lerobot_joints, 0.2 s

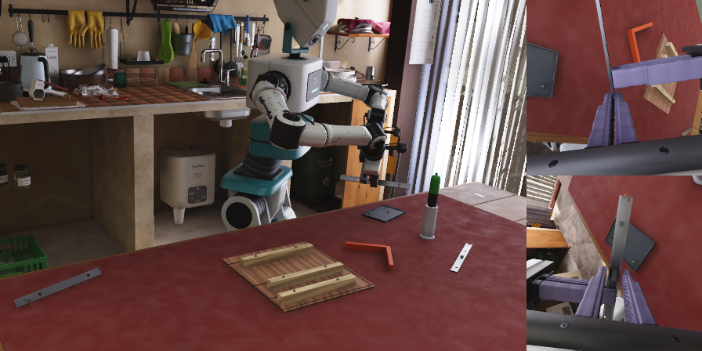R joints 67 63 -79 114 -70 54 37, 401 -110 155, 0 70 -72, 0 -72 -70, 26. L joints 75 31 -93 115 -100 41 82, 363 -96 147, 0 -71 -71, 0 -71 71, 4. Torso joints 366. Base. Camera 589 -1949 702, -29 91 -29, 95 31 5
{"right_j1.pos": 66.8, "right_j2.pos": 62.8, "right_j3.pos": -79.2, "right_j4.pos": 113.7, "right_j5.pos": -69.8, "right_j6.pos": 53.7, "right_j7.pos": 37.5, "right_grip.pos": 20, "left_j1.pos": 74.6, "left_j2.pos": 31.1, "left_j3.pos": -92.7, "left_j4.pos": 114.5, "left_j5.pos": -100.2, "left_j6.pos": 40.9, "left_j7.pos": 81.6, "left_grip.pos": 3, "t1.pos": 366.4, "forward.pos": 0.0, "left.pos": 0.0, "turn_left.pos": 0.0}

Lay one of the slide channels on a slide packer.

{"right_j1.pos": 66.7, "right_j2.pos": 62.8, "right_j3.pos": -79.1, "right_j4.pos": 113.6, "right_j5.pos": -69.7, "right_j6.pos": 53.7, "right_j7.pos": 37.4, "right_grip.pos": 0, "left_j1.pos": 74.6, "left_j2.pos": 31.1, "left_j3.pos": -92.7, "left_j4.pos": 114.6, "left_j5.pos": -100.2, "left_j6.pos": 40.9, "left_j7.pos": 81.6, "left_grip.pos": 0, "t1.pos": 366.4, "forward.pos": -0.1, "left.pos": 0.0, "turn_left.pos": 0.0}
